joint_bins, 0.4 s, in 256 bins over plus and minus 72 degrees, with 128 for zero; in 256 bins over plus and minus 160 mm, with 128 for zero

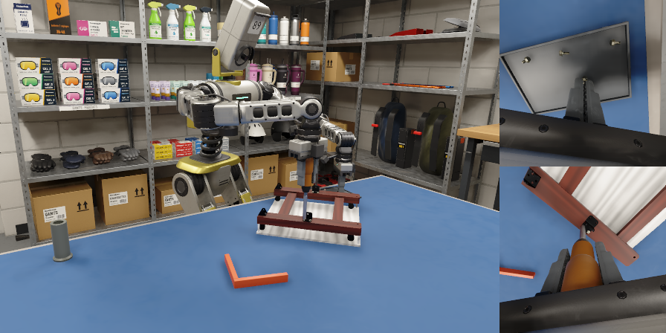R joints 87 38 -82 73 -94 95 -130, 542 -240 184, 0 0 -100, 26 97 0, 35. L joints 51 42 -65 92 62 -88 83, 456 223 15, 0 0 -100, -63 78 0, 2. Torso joints 385. Base. Camera 1036 -1170 507, -58 77 -26, 80 61 1

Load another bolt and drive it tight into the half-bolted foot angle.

128 128 128 128 128 128 128 1 128 128 128 128 128 128 128 0 128 128 128 128
